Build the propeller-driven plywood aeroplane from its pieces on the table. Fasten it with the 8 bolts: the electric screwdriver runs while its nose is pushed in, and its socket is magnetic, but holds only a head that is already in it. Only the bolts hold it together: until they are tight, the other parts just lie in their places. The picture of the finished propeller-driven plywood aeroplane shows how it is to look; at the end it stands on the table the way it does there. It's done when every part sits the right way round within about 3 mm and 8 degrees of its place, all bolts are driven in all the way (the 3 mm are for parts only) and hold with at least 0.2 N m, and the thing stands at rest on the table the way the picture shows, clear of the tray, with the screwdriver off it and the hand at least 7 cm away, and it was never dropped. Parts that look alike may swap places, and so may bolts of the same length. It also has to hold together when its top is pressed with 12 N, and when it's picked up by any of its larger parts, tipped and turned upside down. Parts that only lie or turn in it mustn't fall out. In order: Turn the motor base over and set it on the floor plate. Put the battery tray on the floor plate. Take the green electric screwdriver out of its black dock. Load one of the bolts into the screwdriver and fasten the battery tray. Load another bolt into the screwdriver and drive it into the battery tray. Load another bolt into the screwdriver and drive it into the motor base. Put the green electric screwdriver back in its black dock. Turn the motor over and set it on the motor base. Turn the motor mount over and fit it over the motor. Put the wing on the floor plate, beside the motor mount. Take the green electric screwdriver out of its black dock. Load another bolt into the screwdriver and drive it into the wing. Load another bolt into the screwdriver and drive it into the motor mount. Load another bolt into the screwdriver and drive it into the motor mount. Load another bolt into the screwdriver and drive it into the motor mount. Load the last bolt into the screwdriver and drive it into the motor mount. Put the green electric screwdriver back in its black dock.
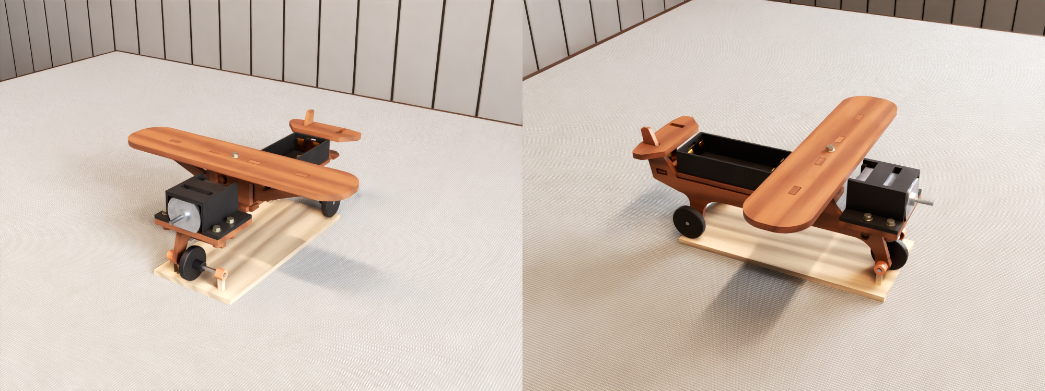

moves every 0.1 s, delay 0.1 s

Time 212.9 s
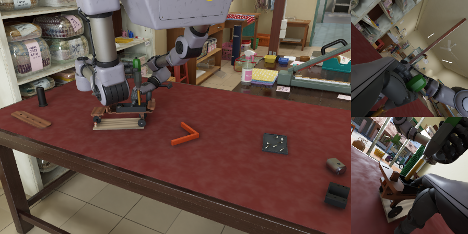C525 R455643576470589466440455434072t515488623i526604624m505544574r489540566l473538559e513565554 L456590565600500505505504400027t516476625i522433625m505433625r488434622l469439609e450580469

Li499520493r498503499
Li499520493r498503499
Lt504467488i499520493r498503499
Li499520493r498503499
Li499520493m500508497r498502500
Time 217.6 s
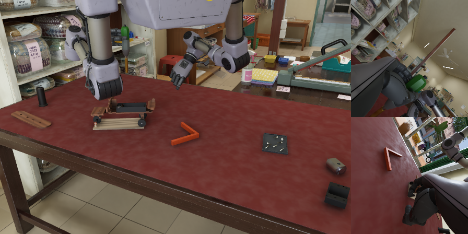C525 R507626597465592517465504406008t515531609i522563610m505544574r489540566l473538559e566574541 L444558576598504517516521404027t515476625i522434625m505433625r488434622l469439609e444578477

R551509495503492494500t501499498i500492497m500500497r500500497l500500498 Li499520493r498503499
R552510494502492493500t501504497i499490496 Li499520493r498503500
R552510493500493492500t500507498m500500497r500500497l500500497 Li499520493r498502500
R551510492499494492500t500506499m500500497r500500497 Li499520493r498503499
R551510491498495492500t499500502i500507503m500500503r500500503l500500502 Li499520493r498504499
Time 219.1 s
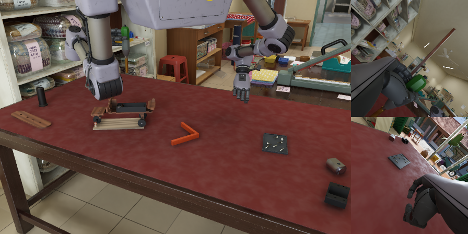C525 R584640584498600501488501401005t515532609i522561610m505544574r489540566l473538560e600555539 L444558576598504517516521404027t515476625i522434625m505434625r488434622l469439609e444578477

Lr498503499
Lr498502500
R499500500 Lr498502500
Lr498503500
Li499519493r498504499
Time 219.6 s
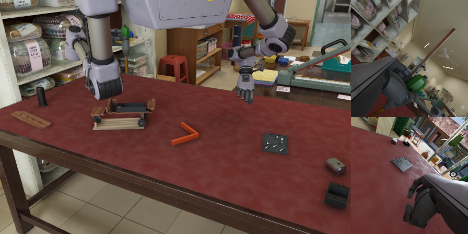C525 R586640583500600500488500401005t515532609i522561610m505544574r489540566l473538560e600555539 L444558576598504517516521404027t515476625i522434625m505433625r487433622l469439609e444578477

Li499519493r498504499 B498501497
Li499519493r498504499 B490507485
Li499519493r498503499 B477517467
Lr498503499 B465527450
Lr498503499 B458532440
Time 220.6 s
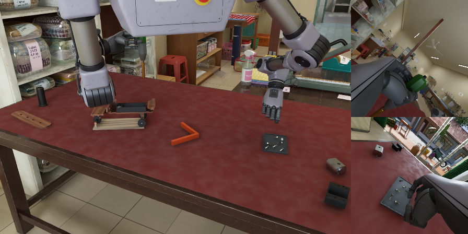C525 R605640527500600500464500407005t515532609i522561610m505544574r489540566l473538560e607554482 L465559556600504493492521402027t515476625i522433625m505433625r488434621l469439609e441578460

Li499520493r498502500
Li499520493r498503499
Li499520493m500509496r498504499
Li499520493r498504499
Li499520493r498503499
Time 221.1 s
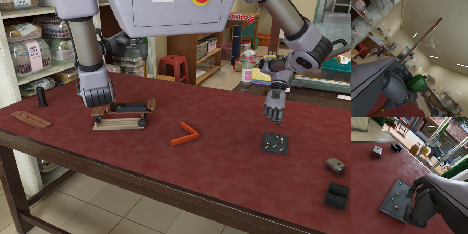C525 R605640528500600500464500407005t515532609i522561610m505544574r489540566l473538560e607555483 L466558557600504493492521403027t515476624i522433625m505433625r487434622l469439609e441578461

Lr498503499
Lr498503499
Lr498503500
Lr498503500
Lr498503499
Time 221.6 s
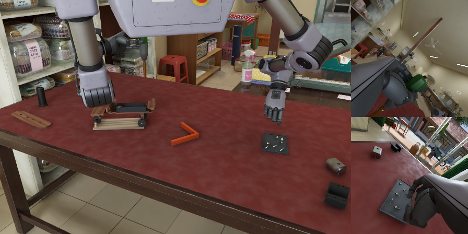C525 R605640528500600500464500407005t515532609i522561610m505544574r489540566l473538560e607555483 L466558557600504493492521403027t515476624i522433625m505433625r487433622l469439609e441578461

Lr498504499
Lr498504499
Lr498503499
Lr498503499
Lm500509497r498503499
Lr498503499
Lr498503500
Lr498503500
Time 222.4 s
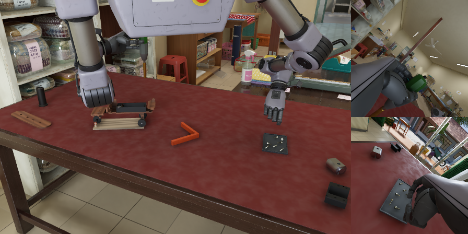C525 R605640528500600500464500407005t515532609i522561610m505544574r489540566l473538560e607555482 L466558557600504493492521403027t515476624i522433625m505433625r487434621l469439609e441578461

Lr498503499
Lr498504499
Lr498504499
Lr498503499
R499507500 Lr498503499
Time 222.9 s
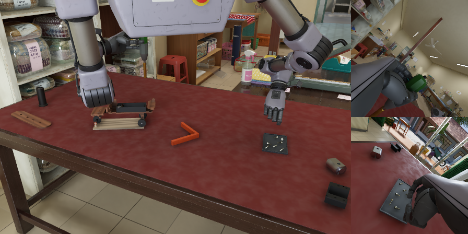C525 R605640528500600500464500407005t515532609i522561610m505544574r489540566l473538560e607555482 L466558557600504493492521403027t515476624i522433625m505433625r487434622l469439609e441578461

R499516500500499500500 Lr498503499
R498525499500498500500 Lr498503499
R499531499 Lr498503499
R500530499 Lr498503500
R500525500 Lr498503500
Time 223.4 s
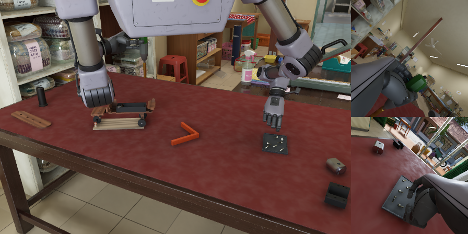C525 R605649528500600500466500406005t515532609i522561610m505544574r489540566l473538560e599561484 L466558557600504493492521403027t515475624i522433625m505433625r487433621l469439609e441578461

R500517500500499499500 Lr498503499
R500512500 Lr498504499
R499507500 Lr498504499
Lr498503499
Lr498503499
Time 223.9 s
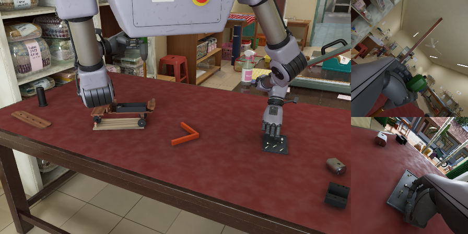C525 R605658528500600500467500406005t515532609i522561610m505544574r489540566l473538560e592566488 L466558557600504493492521403027t515476624i522433625m505433625r487434622l469439609e441578460

Lr498503499
Lr498503499
Lr498503500
Lr498503500
Lr498503499
Lr498504499
Lr498504499
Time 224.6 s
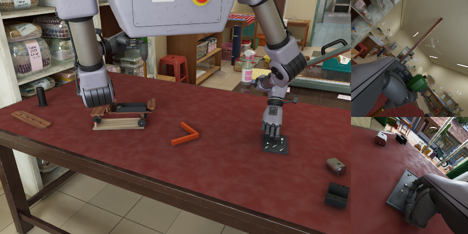C525 R604658528500600500467500406005t516533608i522561610m505544574r489540566l473538560e592566488 L466558557600504493492521403027t515475624i522433625m505433625r487433622l469439609e441578461

Li499520493r498503499
R500501501 Li499520493r498503499
R500502501 Li499520493r498503499
R500503500 Lr498503499
R500503500 Li499520493r498503499
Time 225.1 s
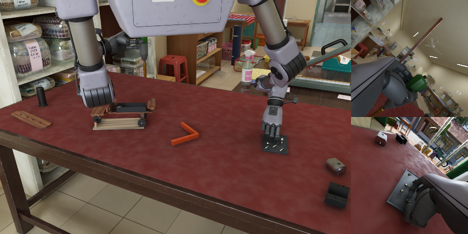C525 R605658528500600500467500406004t516534608i522561610m505544574r489540566l473538560e591566489 L466558557600504493492521403027t515475624i522433625m505433625r487433621l469439609e441578461

Rt500499501 Li499520493r498503500
Rt500503501i500496500 Li499520493r498502500
Rt500504501i499495500 Li499520493r498503499
R499502499i499495500 Li499520493r498504499
Rt500502501i499495500 Li499520493r498503499
R499502499t500502500i499495500 Li499520493r498503499
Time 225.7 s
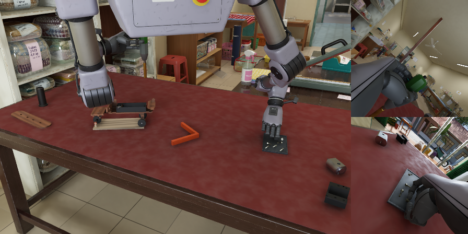C525 R605658528501600500467500406000t515538608i522555609m505544574r489540566l473538560e591566489 L466558557600504493492521403027t515475624i522433625m505433625r487433622l469439609e441578460

Rt500503500i499496500 Li499520493r498503499
Rt500498500i500501500 Li499520493r498503500
R499503500t501501499i500498499m500500499r500500499l500500499 Li499520493r498503500
Rt501502498i500497498m500500497r500500497l500500498 Li499520493r498503499
Rt501503499l500500497 Li499520493r498504499
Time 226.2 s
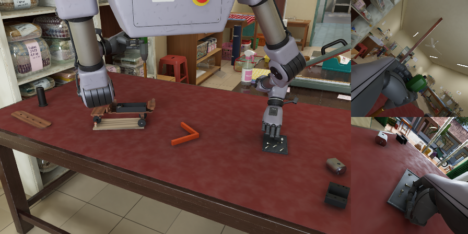C525 R605658528501600500467500406000t515538607i521552609m505544574r489540566l473538559e591566489 L466558557600504493492521403027t515475624i522433625m505433625r487433622l469439609e441578461

Rm500500497r500500497 Li499520493r498504499
Rm500500497r500501498l500500498 Li499520493r498503499
Rr500501498l500501498 Li499520493r498503499
Li499520493r498503499
Rm500500499 Li499520493r498503499
Li499520493r498503500
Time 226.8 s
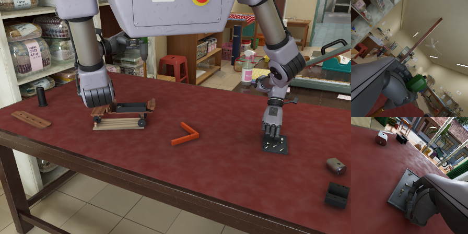C525 R605658528501600500467500406000t515539607i521552608m505544569r489541561l473539555e591566489 L466558557600504493492521403027t515475624i522433625m505433625r487433621l469439609e441578460

Li499520493r498503500
Li499520493r498503499
R499501499 Li499520493r498504499
R499499499 Li499520493r498504499
R499496500 Li499520493r498503499
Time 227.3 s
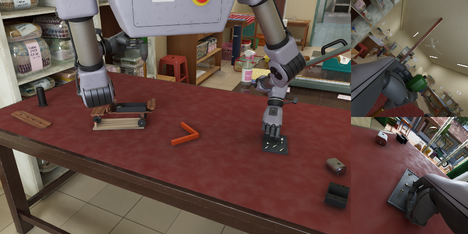C525 R605658528500600500467500406000t515539607i521552608m505544568r489541561l473539555e591566489 L466558557600504493492521403027t515475624i522433625m505433625r487433622l469439609e441578461

R500493500 Li499520493r498503499
R500488500 Li499520493r498503499
R500481500r500500499 Li499520493r498503499
R500482500i500497499 Li499520493r498503499
R500490500t501503499i500496498m500500499l500500499 Lt505467487i499520493r498503500
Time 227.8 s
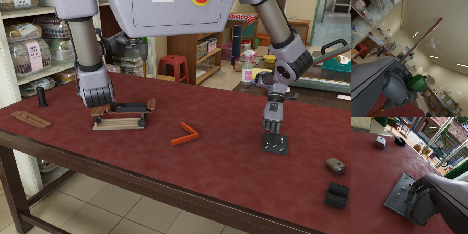C525 R605651528501600500467500406000t515539607i521552609m505544568r488541560l473539555e597563485 L466558557600504493492521403027t515475624i522433625m505433625r487433621l469439609e441578461

Rt501504499m500500498r500501499 Li499520493r498502500
Rt501505498i500495497r500501498l500501498 Li499520493r498503499
Rt501506498i500494497m500501498 Lt505467488i499520493r498504499
Ri499493496m500501498r500500498 Li499520493r498504499
Rt501503499i500496498 Li499520493r498503499
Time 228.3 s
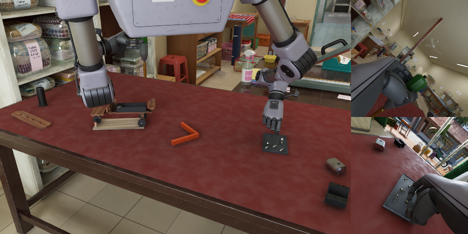C525 R604651528500600500467500406000t515540607i521551609m505544566r488542558l472540553e598563485 L466558557600504493492521403027t516475624i522433625m505433625r487433622l469439609e441578461

Ri500497498m500500501r500500501 Li499520493r498503499
Rm500499502l500499501 Li499520493r498503499
Rm500499502r500500502 Li499520493r498503500
Rl500499501 Li499520493r498502500
Rm500500501r500499501l500500501 Li499520493r498503499
Li499520493r498504499
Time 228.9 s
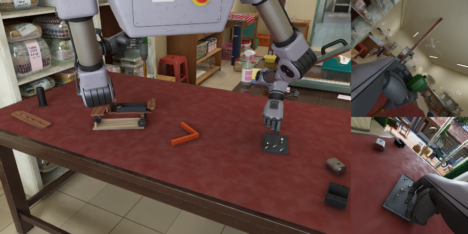C525 R604651528500600500467500406000t515540608i521551609m505544567r488542560l473539554e598563485 L466558557600504493492521403027t516475624i522433625m505433625r487433622l469439609e441578461

Li499520493r498503499
Li499520493r498503499
Li499520493r498503499
Li499520493r498503500
Li499520493r498502500
Li499520493r498503499
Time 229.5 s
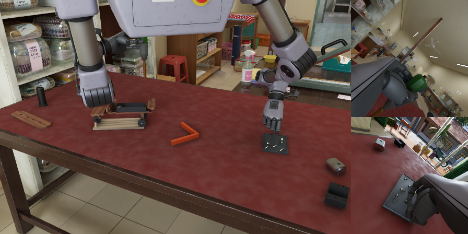C525 R604651528500600500467500406000t515540608i521551609m505544568r488541560l473539554e598563485 L466558557600504493492521403027t516475624i522433625m505433625r487433622l469439609e441578461

Li499520493r498504499
Rt501502499 Lt504467488i499520493r498503499
Li499520493r498503499
Li499520493r498503499
Rt502503499i500496497 Li499520493r498503499
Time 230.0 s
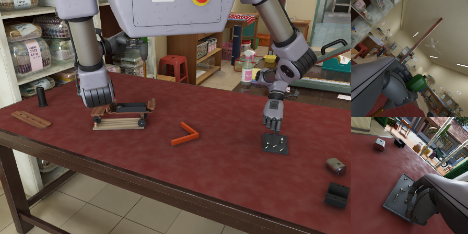C525 R604651528500600500467500406000t515540608i521551609m505544568r488541560l473539554e598563485 L466558557600504493492521403027t515475624i522433625m505433625r487433622l469439609e441578461

Li499520493r498503500
Rt501503499 Li499520493r498503500
Li499520493r498503499
Li499520493r498504499
Li499520493r498504499
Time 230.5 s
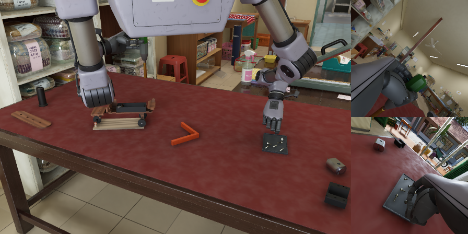C525 R604651528500600500467500406000t515540608i521551609m505544568r488541560l473539554e598563485 L466558557600504493492521403027t515475624i522433625m505433625r487433622l469439609e441578461

Li499520493r498503499
Li499520493r498503499
Li499520493r498503499
Li499520493r498503499
Li499520493r498503499
Li499520493r498503500
Li499520493m500510496r498503500
Li499520493r498503499
Li499520493r498504499
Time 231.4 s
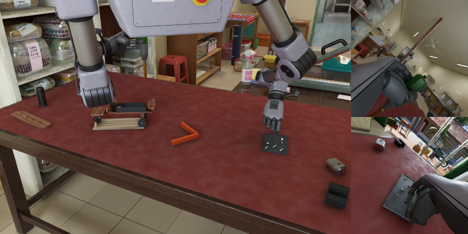C525 R604651528500600500467500406000t515540608i521551609m505544568r488541560l473539554e598563485 L466558557600504493492521403027t515475624i522433625m505433625r487433622l469439609e441578461

Li499520493r498504499
Li499520493r498503499
Li499520493r498503499
R500500501 Li499520493r498503499
R495495506502503498500 Li499520493r498503500
R487489512505507496500 Li499520493r498503500
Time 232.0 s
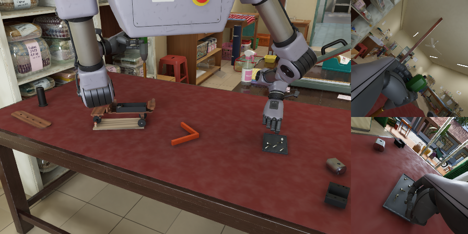C525 R604650529501600501465501406000t515540608i521551609m505544568r488541560l473539554e598562484 L466558557600504493492521403027t515475624i522433625m505433625r487433622l469439609e441578461

R478482520507512493500 Li499520493r498503499
R470478526509517492500 Li499520493r498504499
R463478527509521493500 Li499520493r498504499
R456478525508525494500 Li499520493r498503499
R452482520505528496500 Li499520493r498503499
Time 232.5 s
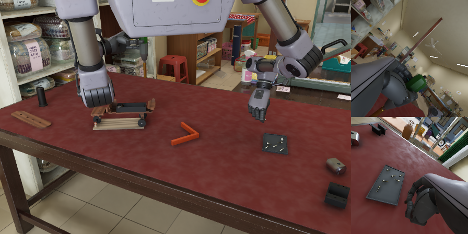C525 R591641539515598511443518420000t515540608i521551609m505544568r488541560l473539554e601561482 L466558557600504493492521403027t515475624i522433625m505433625r487434622l469439609e441578461

R450485518503531498500 Li499520493r498503499
R449488516501533500500 Li499520493r498503500
R451489514499533502500 Li499520493r498503500
R449489512497533504500 Li499520493r498503499
R449489511495532506500 Li499520493r498504499
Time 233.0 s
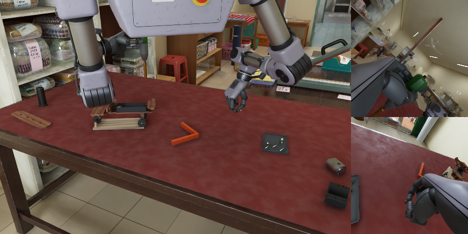C525 R563633548521598501408520467000t515540608i521551609m505544568r488541560l473539554e591567482 L466558557600504493492521403027t515475624i522433625m505433625r487433622l469439609e441578461

R449489511493532507500 Li499520493r498504499
R451490512492532507500 Li499520493r498503499
R453491512490530508500 Li499520493r498503499
R452491512489530509500 Li499520493r498503499
R451491512487529510500 Li499520493r498503499
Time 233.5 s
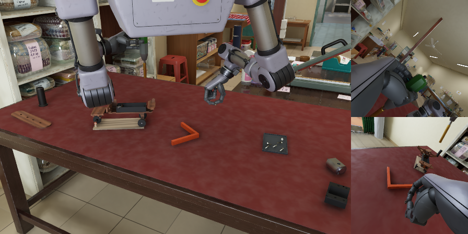C525 R537628553502598478402507519000t515540608i521551609m505544568r488541560l473539554e578574483 L466558557600504493492521403027t515475624i522433625m505433625r487433622l469439609e441578461

R451491513486527511500 Li499520493r498503499
R450489513485526511500 Li499520493r498503500
R451488513484525511500 Li499520493r498503500
R451489512482524511500 Li499520493r498503499
R451490511481522512500 Li499520493r498504499
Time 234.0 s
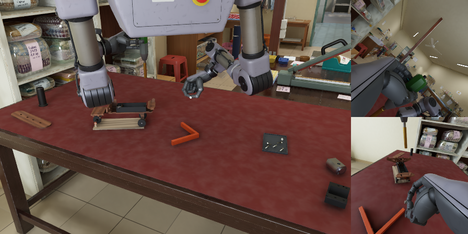C525 R511622558470586458420502560000t515540608i521551609m505544568r488541560l473539554e563578487 L466558557600504493492521403027t515475624i522433625m505433625r487433622l469439609e441578461

R451489512481520512500 Li499520493r498504499
R450488512481518511500 Li499520493r498503499
R450488511480516511500 Li499520493r498503499
R450488509480515511500 Li499520493r498503499
R452490508480513510500 Li499520493r498503499
